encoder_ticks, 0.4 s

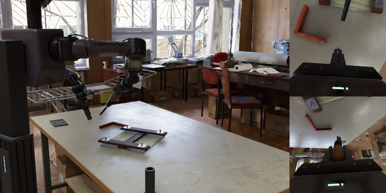R joints 91 54 -114 98 -34 29 51, 496 -116 232, -1 70 -71, -100 -1 0, 34. L joints 79 36 -117 87 -35 9 -119, 483 88 82, 1 -44 -90, -99 -15 7, 2. Torso joints 819. Base. Camera -931 -1360 651, 80 57 -21, 58 -82 0
3085,2668,756,3161,1656,2383,2623,34,2944,2460,717,3034,1646,2151,689,2,819,0,0,2048

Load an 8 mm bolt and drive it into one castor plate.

3086,2670,756,3162,1656,2384,2623,1,2948,2396,735,3003,1673,2181,631,0,820,0,0,2048
